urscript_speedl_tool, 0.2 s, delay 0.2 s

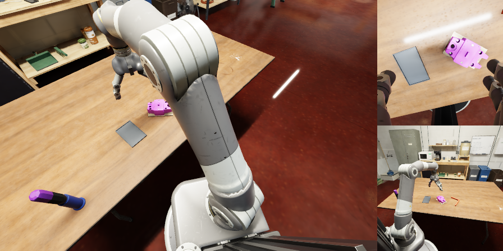R -240 490 541, 0 100 -1, 89 0 45, 150, tips 0 -88 176, 30 85 178, 0 85 178, -30 124 157. Base. Camera 700, 0 82 57, 100 0 0

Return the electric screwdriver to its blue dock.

speedl(in_tool([0.099, 0.143, 0.040, 0.00, 0.00, 0.00]), a=5)
rq_move(3)
set_thumb([0.000, 0.000, 0.000])
set_index([0.000, 0.000, 0.000])
set_middle([0.000, 0.000, 0.000])
set_ring([0.000, 0.000, 0.000])
set_base([0.000, 0.000, 0.00])
